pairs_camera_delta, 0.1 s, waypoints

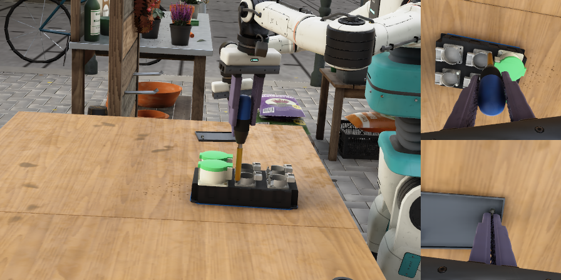R 82 -25 2241, 8 96 25, 99 -11 9, 3. L 74 -47 1619, -10 91 40, -95 3 -31, 36. Base. Camera 1363, 6 -96 -27

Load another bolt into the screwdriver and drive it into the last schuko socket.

R: position x=+2 y=+2 z=+1 rotation rx=+0.0 ry=+0.1 rz=-0.1 grip=-3 | L: position x=+1 y=+5 z=+1 rotation rx=-0.3 ry=-0.1 rz=-0.3 grip=-10 | base forward=+0 left=+0 turn_left=+0.0
